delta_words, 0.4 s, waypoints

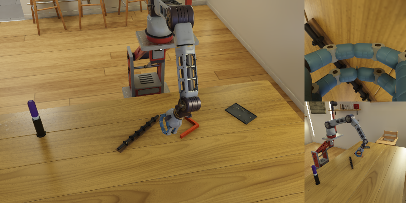R 69 1078 1077, -40 87 29, 29 42 -86, 0, tips 18 -6 129, 18 4 129, -18 9 130, -18 -5 130. Base. Camera 1125, 0 64 76, 100 -1 0

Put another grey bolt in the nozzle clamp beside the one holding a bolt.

R left 61 down 2 near 27 tipnear 12 cw 25 tipleft 2t500510494i500485489m500484490r500515489
